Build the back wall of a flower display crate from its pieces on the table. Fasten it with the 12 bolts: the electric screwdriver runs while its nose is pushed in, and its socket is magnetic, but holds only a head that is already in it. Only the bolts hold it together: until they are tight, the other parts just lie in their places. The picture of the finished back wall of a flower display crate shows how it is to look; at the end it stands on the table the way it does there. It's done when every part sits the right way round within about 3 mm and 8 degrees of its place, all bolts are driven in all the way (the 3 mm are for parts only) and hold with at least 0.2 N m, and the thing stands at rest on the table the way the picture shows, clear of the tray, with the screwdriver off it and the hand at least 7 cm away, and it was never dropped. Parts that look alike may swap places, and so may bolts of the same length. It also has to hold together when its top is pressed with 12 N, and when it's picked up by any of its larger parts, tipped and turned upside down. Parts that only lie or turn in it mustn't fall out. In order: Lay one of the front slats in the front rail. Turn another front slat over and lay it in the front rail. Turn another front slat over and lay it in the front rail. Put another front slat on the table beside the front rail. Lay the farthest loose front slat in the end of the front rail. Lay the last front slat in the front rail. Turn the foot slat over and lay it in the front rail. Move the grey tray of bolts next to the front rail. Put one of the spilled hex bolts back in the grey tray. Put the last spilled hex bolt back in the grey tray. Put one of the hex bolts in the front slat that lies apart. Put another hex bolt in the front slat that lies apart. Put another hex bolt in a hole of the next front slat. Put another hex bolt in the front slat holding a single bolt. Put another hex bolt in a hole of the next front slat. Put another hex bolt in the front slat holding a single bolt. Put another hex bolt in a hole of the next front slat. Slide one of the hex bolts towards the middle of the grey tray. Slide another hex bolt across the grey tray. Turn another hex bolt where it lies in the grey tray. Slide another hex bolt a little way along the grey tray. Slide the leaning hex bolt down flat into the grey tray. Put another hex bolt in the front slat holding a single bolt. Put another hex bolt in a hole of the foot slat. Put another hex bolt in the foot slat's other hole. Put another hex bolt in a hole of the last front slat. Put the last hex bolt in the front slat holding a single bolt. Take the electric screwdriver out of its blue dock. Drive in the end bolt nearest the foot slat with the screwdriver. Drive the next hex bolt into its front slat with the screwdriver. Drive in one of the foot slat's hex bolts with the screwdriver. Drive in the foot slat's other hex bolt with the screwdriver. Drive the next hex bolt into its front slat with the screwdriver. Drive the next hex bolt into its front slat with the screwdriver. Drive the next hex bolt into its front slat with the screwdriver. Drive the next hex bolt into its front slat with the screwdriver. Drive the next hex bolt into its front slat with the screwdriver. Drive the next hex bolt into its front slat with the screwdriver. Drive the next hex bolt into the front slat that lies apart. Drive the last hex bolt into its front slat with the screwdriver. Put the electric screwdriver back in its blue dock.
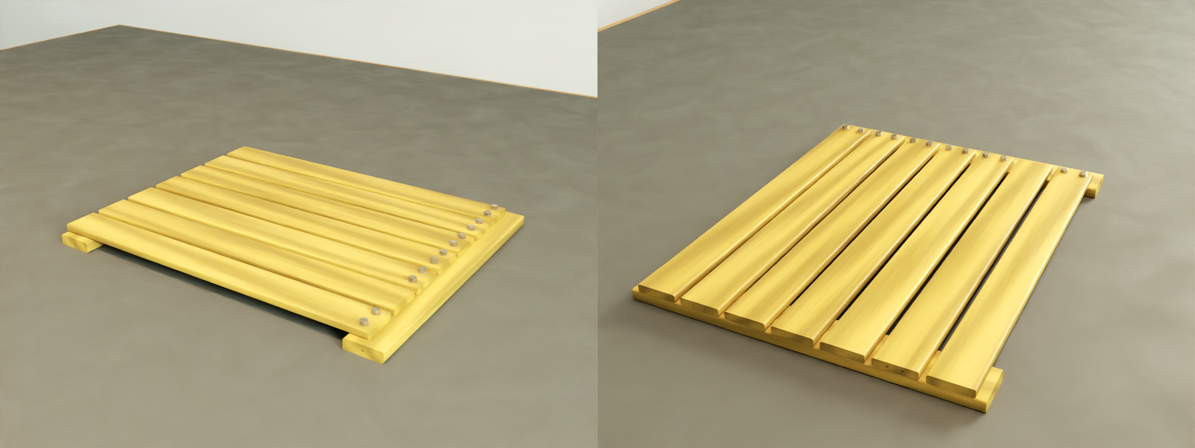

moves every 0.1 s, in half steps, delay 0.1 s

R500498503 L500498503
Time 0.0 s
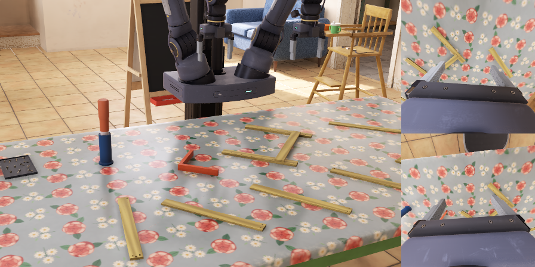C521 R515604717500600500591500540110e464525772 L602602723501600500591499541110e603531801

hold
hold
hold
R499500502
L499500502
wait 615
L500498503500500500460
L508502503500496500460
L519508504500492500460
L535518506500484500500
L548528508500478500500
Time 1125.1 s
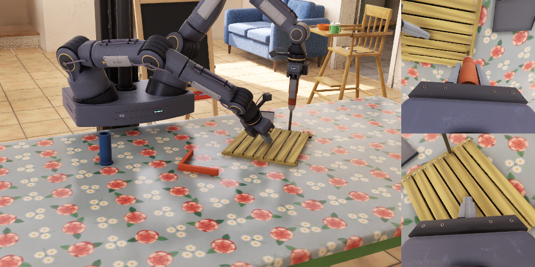C521 R565666670551576540562500421000e466586655 L588634702500600501532499595034e531528726

L497510500
hold
hold
hold
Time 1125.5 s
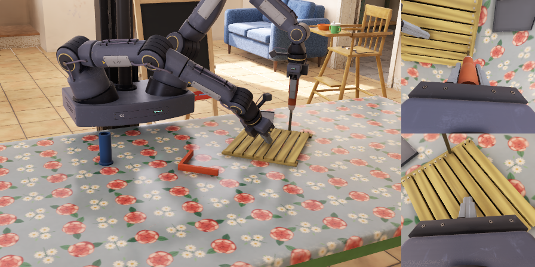C521 R565666670551576540562500421000e466586655 L588634702500600501532499595034e531528726

hold
hold
L497510500
hold
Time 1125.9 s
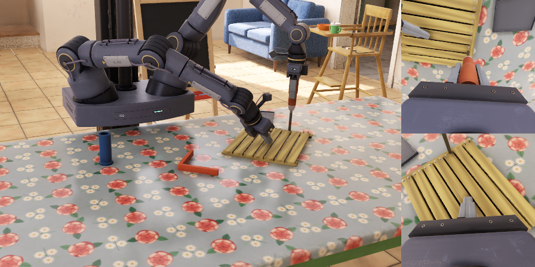C521 R565666670551576540562500421000e466586655 L588634702500600501532499595034e531528726

hold
L496510502
hold
hold
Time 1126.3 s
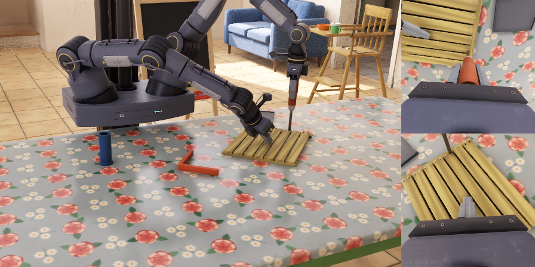C521 R565666670551576540562500421000e466586655 L588634702500600501532499595034e531528726

L497510500
hold
hold
hold
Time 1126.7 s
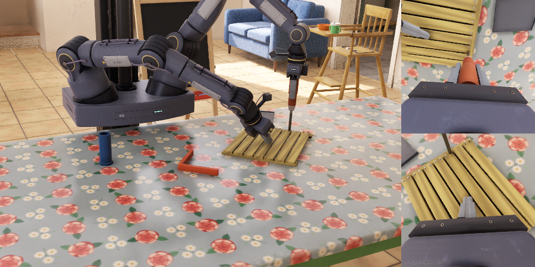C521 R565666670551576540562500421000e466586655 L588634702500600501532499595034e531528726

hold
hold
hold
hold
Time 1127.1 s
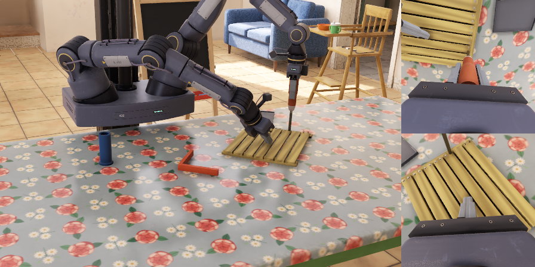C521 R565666670551576540562500421000e466586655 L588634702500600501531499595034e531528726

hold
hold
hold
hold
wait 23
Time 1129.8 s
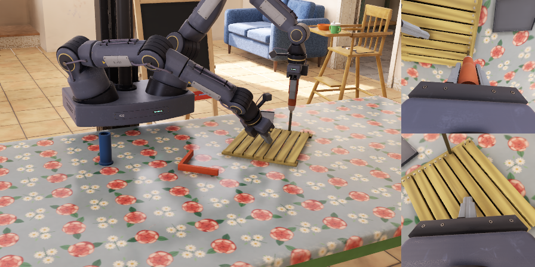C521 R565666670551576540562500421000e466586655 L588634702500600501532499595034e531528726

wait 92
L497508500
L497502500498500499500
L498492499
L501480498
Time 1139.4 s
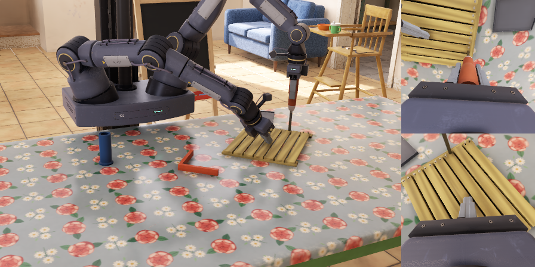C521 R565666670551576540562500421000e466586655 L588634702500600501532499595034e531528726

L508474496
L519472491
L528482488
R494506501 L539492484
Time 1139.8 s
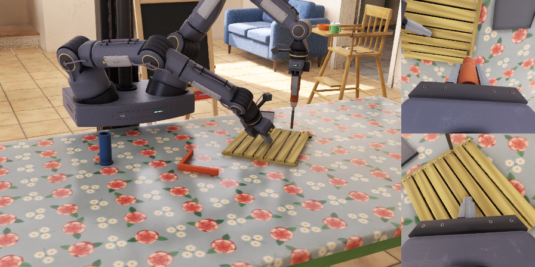C521 R565666670551576540562500421000e466585655 L590630701500600500532500595034e530528727

L543498482
R496508502 L539502484
L527502490
L514502495
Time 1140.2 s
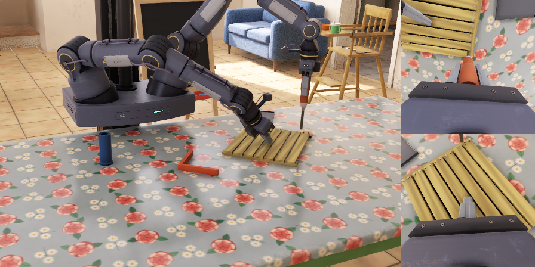C521 R565666670551576540562500421000e466585655 L599630697500600501532500595034e536532723

hold
L499498502
hold
L497498500
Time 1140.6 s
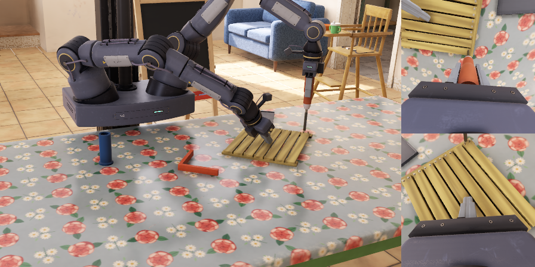C521 R565666670551576540562500421000e466585655 L601631696500600500532499595034e537534722

hold
hold
hold
L498496503
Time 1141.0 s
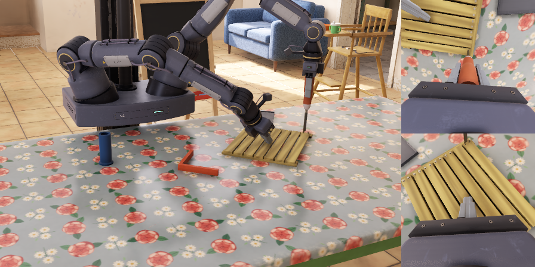C521 R565666670551576540562500421000e466585655 L601631696500600500532499595034e537534721

L496496505
L495494504
L495496504
L496496502
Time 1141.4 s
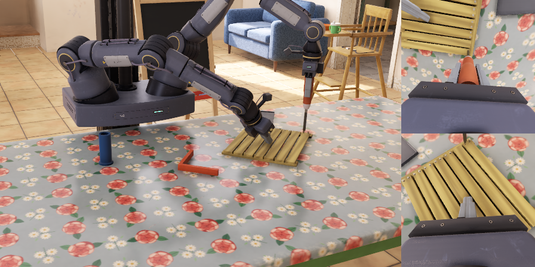C521 R565666670551576540562500421000e466585655 L601631697500600500532499595034e537533722

hold
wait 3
L497500500
L500504500
L500510500
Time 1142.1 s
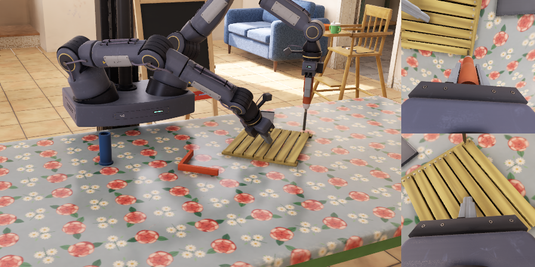C521 R565666670551576540562500421000e466585655 L601631697500600500532499595034e537533722

L500510500
L497514500
hold
hold
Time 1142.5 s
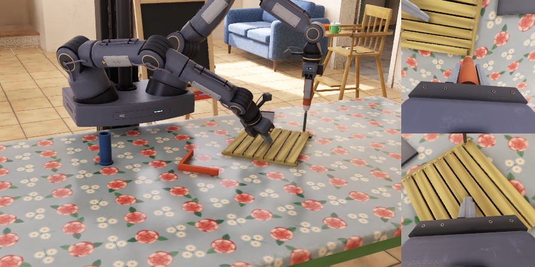C521 R565666670551576540562500421000e466586655 L601632697500600500532500595034e538534721

L496506502
L496508502
L496510502
hold
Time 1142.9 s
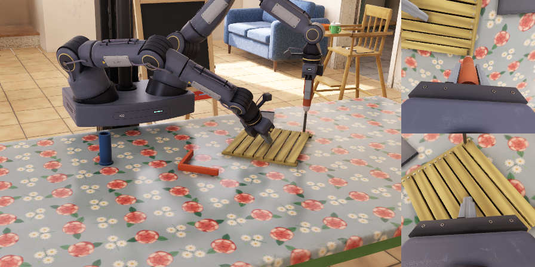C521 R565666670551576540562500421000e466586655 L601633697501600500532499595034e538534721

hold
L496510502
hold
hold
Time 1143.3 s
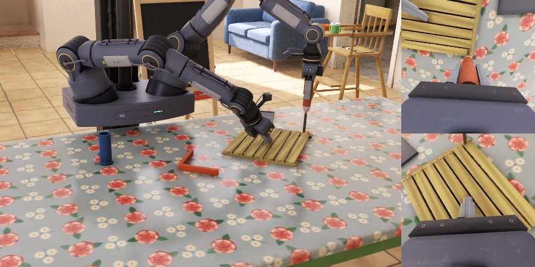C521 R565666670551576540562500421000e466586655 L601633697501600500532499595034e538535721

L497512500
hold
hold
hold
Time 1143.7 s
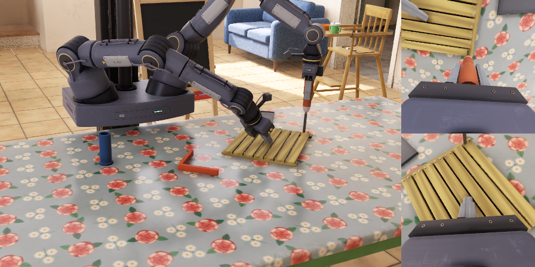C521 R565666670551576540562500421000e466586655 L601633697500600501532499595034e538535721

L496510502
hold
hold
hold
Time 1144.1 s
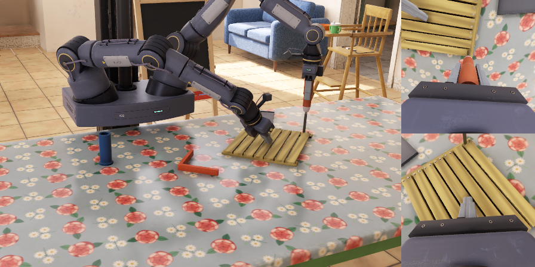C521 R565666670551576540562500421000e466586655 L601633697500600501532499595034e538535721

L496510502
L496512502
hold
hold
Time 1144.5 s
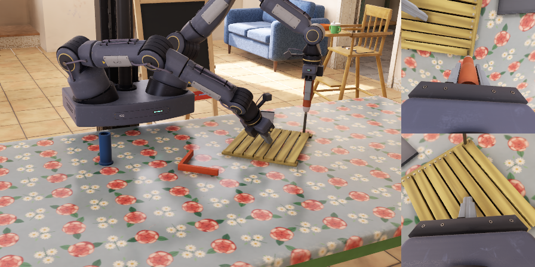C521 R565666670551576540562500421000e466586655 L601634697500600500532499595034e538535721

hold
hold
hold
hold
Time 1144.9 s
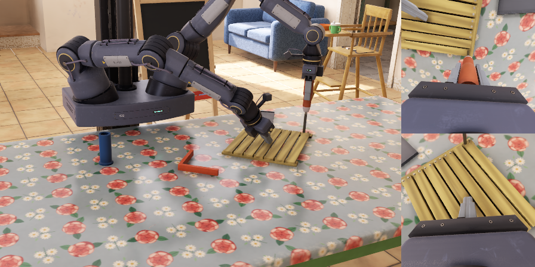C521 R565666670551576540562500421000e466586655 L601634697500600500532499595034e538535721

hold
hold
L496512502
hold
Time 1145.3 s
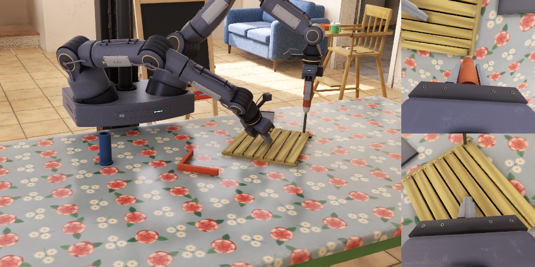C521 R565666670551576540562500421000e466586655 L601634697500600500532499595034e538535721

hold
hold
hold
hold
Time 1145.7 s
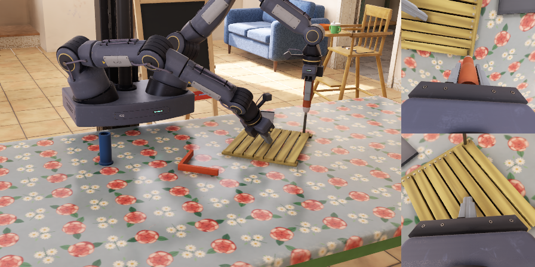C521 R565666670551576540562500421000e466586655 L601634697500600500532500595034e538535721

hold
hold
hold
L496512502
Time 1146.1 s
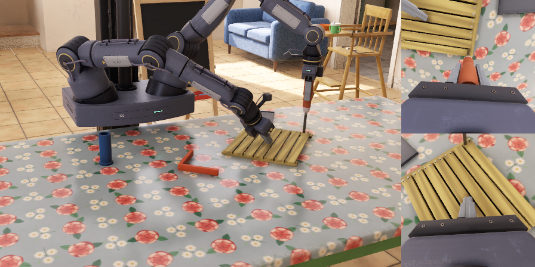C521 R565666670551576540562500421000e466586655 L601634697500600500532500595034e538535721

hold
hold
hold
hold
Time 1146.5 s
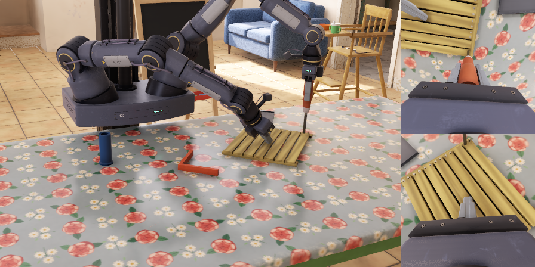C521 R565666670551576540562500421000e466586655 L601634697501600500532500595034e538535721

hold
hold
hold
hold
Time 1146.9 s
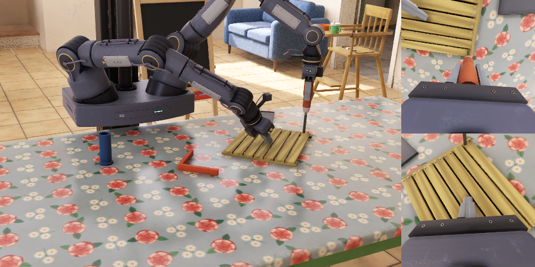C521 R565666670551576540562500421000e466586655 L601634697501600500531500595034e538535721

hold
hold
hold
hold
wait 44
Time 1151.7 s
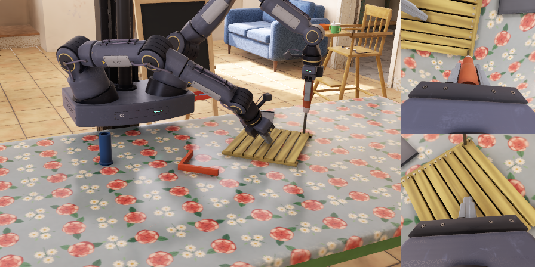C521 R565666670551576540562500421000e466586655 L601634697501600500532500595034e538535721

hold
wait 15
L496504502
L496496502
L500486500
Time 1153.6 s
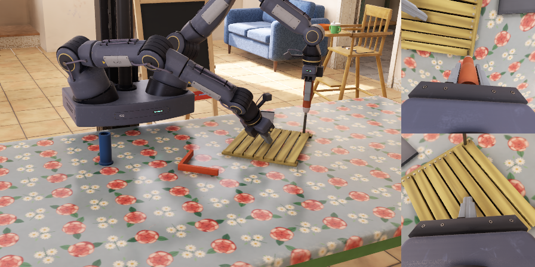C521 R565666670551576540562500421000e466586655 L601634697501600500532500595034e538535721

L504476498
R494506501 L512476494
L519482491501498498500
L515496493
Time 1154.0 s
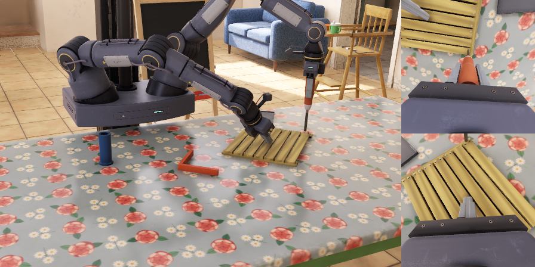C521 R565666670551576540562500421000e466585655 L603631696500600500532499595034e538535721

R496508502 L508500496
L501500498
hold
hold
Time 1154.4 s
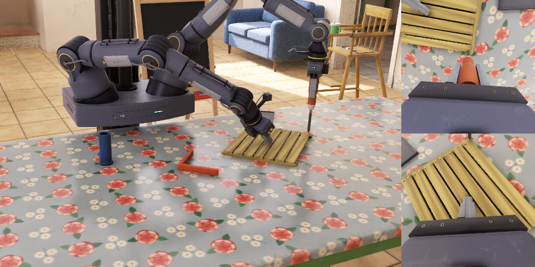C521 R565666670551576540562500421000e466585655 L605631695500600501531499595034e539536720

hold
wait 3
L499502502
L496508502
L496510502
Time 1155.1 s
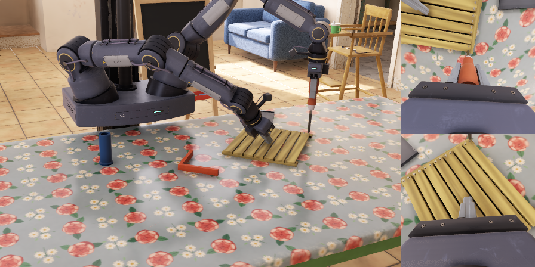C521 R565666670551576540562500421000e466585655 L605631695500600501531499595034e540537719

L496514502
hold
hold
L497508500
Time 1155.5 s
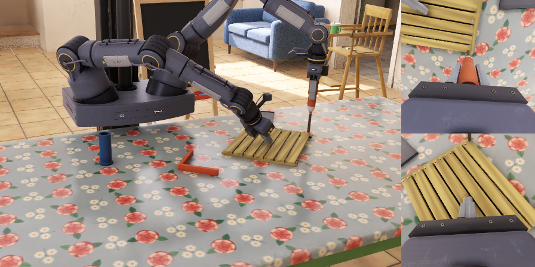C521 R565666670551576540562500421000e466586655 L605633695500600501531499595034e540537719

L497508500
L497510500
hold
hold
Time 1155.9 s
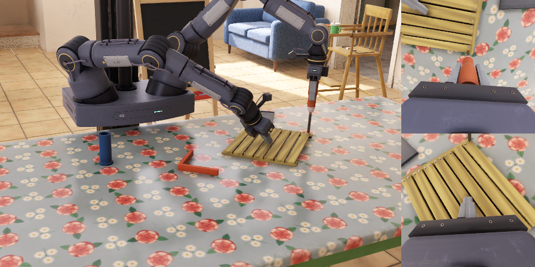C521 R565666670551576540562500421000e466586655 L605633695500600501531499595034e540537719

L499510502
hold
hold
L497510500
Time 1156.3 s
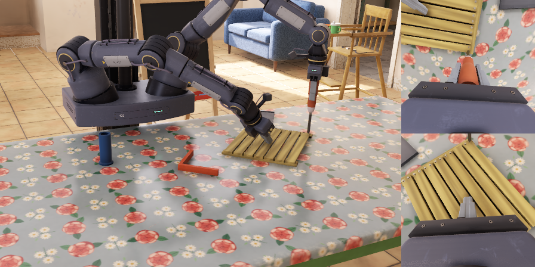C521 R565666670551576540562500421000e466586655 L605633695500600501531499595034e541538719

hold
hold
L496510502
hold
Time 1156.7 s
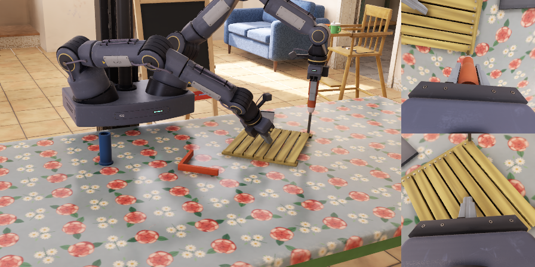C521 R565666670551576540562500421000e466586655 L605633695500600501531499595034e541538719

hold
hold
hold
L497510500
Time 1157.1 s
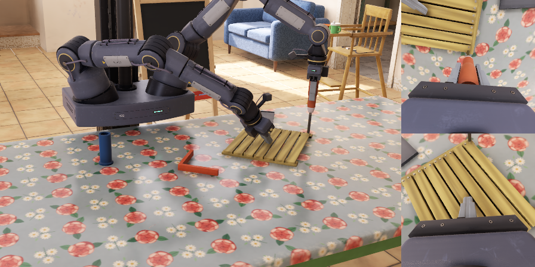C521 R565666670551576540562500421000e466586655 L605633695500600501531499595034e541537719

hold
hold
hold
L497510500
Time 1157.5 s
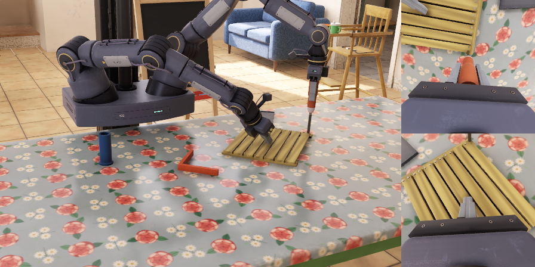C521 R565666670551576540562500421000e466586655 L605634695500600501531499595034e541538719

hold
hold
hold
L496510502
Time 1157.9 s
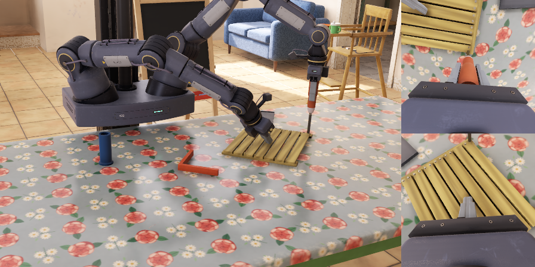C521 R565666670551576540562500421000e466586655 L605634695500600501531499595034e541538719

hold
L497510500
hold
L497510500
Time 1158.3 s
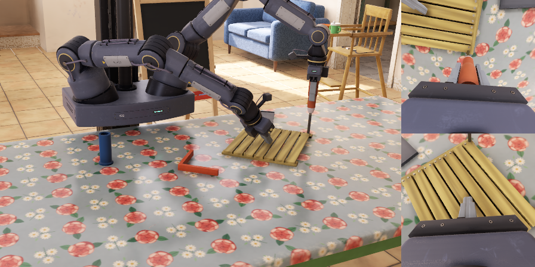C521 R565666670551576540562500421000e466586655 L605634695500600501531499595034e541538719

hold
hold
L497512500
hold
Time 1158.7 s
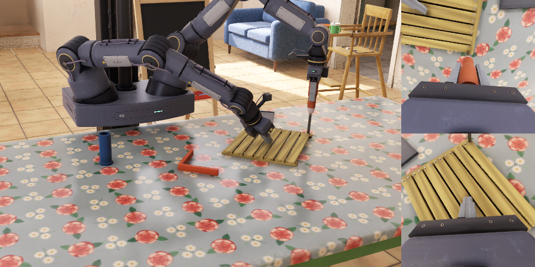C521 R565666670551576540562500421000e466586655 L605634695500600501531499595034e541538719

L497510500
hold
hold
L496510502
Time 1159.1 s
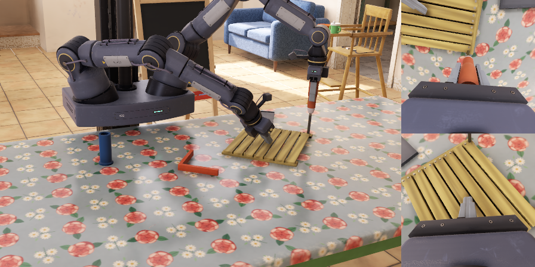C521 R565666670551576540562500421000e466586655 L605634695500600501531499595034e541538719

hold
L497510500
L497512500
L497510500
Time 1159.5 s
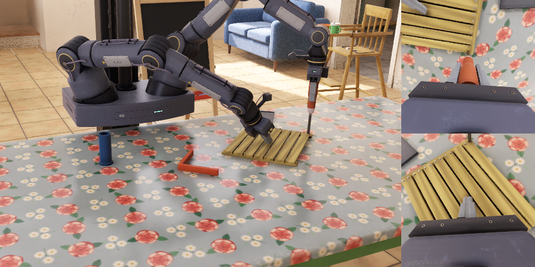C521 R565666670551576540562500421000e466586655 L605634695500600501531499595034e541538719

hold
hold
hold
hold
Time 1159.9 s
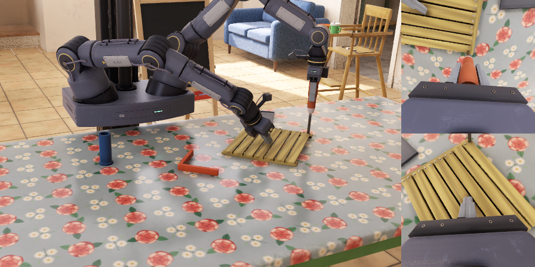C521 R565666670551576540562500421000e466586655 L605634695500600501531499595034e541538719

hold
hold
hold
hold
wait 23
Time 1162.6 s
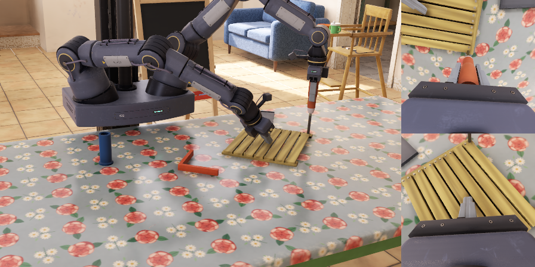C521 R565666670551576540562500421000e466586655 L605634695500600501531499595034e541538719

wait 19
L497506500
L497498500
L497488500
L497474500
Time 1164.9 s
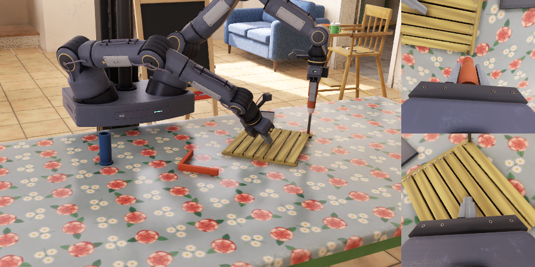C521 R565666670551576540562500421000e466586655 L605634695500600501531499595034e541538719

L496452502
L496428502
R494506501 L494418501
L496416499
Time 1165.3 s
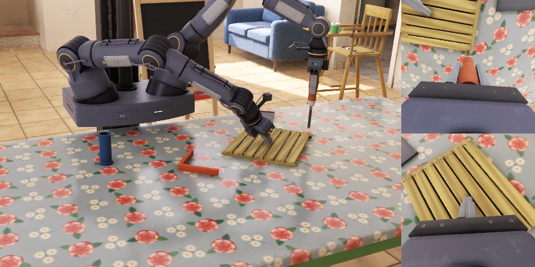C521 R565666670551576540562500421000e466585655 L605625695500600501531499595034e538535721

R494508501 L498424499
L500442500
L500462500
L498476499
